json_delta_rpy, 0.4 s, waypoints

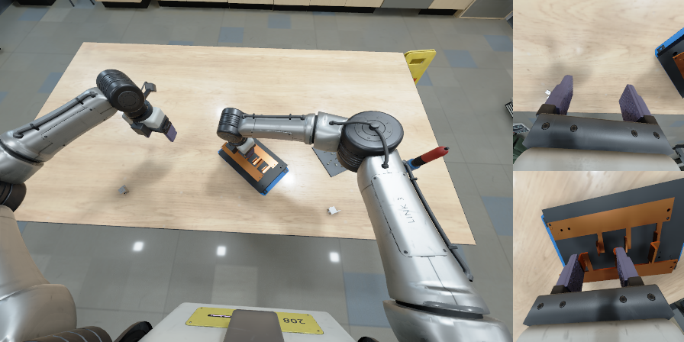R 527 67 74, 14 -12 -98, -65 -76 0, 53. L 521 340 160, 0 0 -100, -14 -99 1, 76. Base. Camera 216 3 643, 36 2 -93, 5 -100 0

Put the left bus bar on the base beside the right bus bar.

{"right": {"position": {"x": 0.7, "y": -0.3, "z": -16.5}, "rotation": {"roll": 0.0, "pitch": 0.1, "yaw": 0.0}, "grip": 0.46}, "left": {"position": {"x": -0.1, "y": -1.3, "z": -0.1}, "rotation": {"roll": -0.1, "pitch": 0.0, "yaw": 0.0}}}
